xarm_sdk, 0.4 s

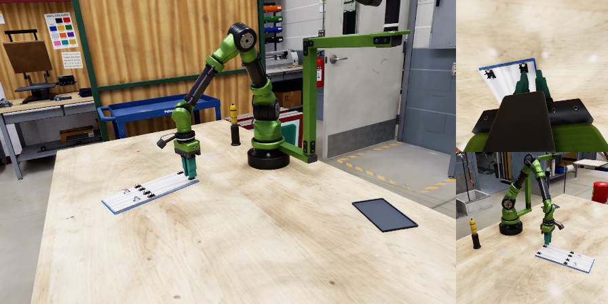R 334 9 41, -1 0 -100, -25 97 0, 18. Camera 621 1013 473, -38 -86 -33, -90 43 -8
arm.set_servo_cartesian([334.4, 8.8, 40.7, 179.9, -0.3, -165.5])
arm.set_gripper_position(164)

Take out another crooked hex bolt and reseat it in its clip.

arm.set_servo_cartesian([347.0, -5.6, 34.5, 179.9, -0.2, -165.5])
